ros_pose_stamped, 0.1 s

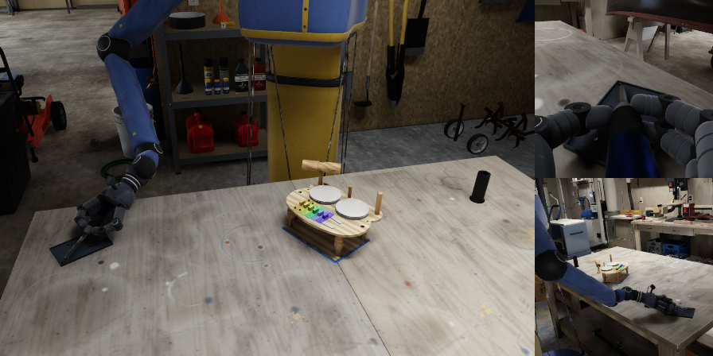R 818 -430 39, 91 -21 -35, -22 -98 1, 14, tips 0 -20 157, 15 16 160, -15 16 160. Base. Camera 1640 344 793, -83 -24 -50, -28 96 0
pose: {position: {x: 0.8178, y: -0.4301, z: 0.0386}, orientation: {x: 0.816, y: -0.088, z: 0.567, w: 0.066}}
gripper: {position: 0.0138}
thumb: {thumb_x: 0.0000, thumb_y: -0.0203, thumb_z: 0.1574}
index: {index_x: 0.0152, index_y: 0.0158, index_z: 0.1595}
middle: {middle_x: -0.0152, middle_y: 0.0161, middle_z: 0.1603}
base: {forward: 0.0000, left: 0.0000, turn_left: 0.000}

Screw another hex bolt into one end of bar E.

pose: {position: {x: 0.8182, y: -0.4300, z: 0.0378}, orientation: {x: 0.817, y: -0.088, z: 0.567, w: 0.066}}
gripper: {position: 0.0005}
thumb: {thumb_x: 0.0000, thumb_y: -0.0035, thumb_z: 0.1469}
index: {index_x: 0.0152, index_y: 0.0009, index_z: 0.1516}
middle: {middle_x: -0.0152, middle_y: 0.0032, middle_z: 0.1533}
